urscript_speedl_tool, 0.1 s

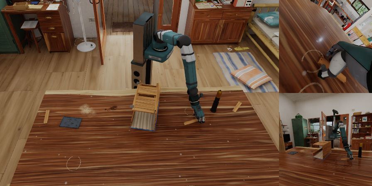R 456 1275 1050, 3 100 1, 37 0 -93, 22, tips 16 21 106, 17 73 107, 6 44 74. Base. Camera 1282, 1 69 73, 100 -1 0

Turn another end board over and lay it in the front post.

speedl(in_tool([0.008, 0.002, 0.041, -0.03, 0.01, -0.05]), a=5)
rq_move(189)
set_thumb([0.000, 0.000, 0.000])
set_index([0.000, 0.000, 0.000])
set_middle([0.000, 0.000, 0.000])
set_base([0.000, 0.000, 0.00])
